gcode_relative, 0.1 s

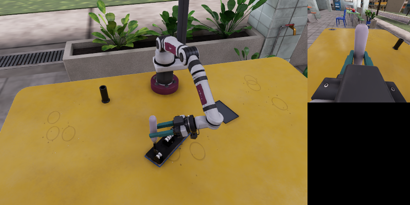R 481 -155 167, -21 -93 -30, -98 22 0, 29. Camera 1053 -237 860, -73 11 -68, 18 98 -2

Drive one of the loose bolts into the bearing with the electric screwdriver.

G91 G1 X0.7 Y1.3 Z1.0 A0.0 B0.0 C0.0 S0.0
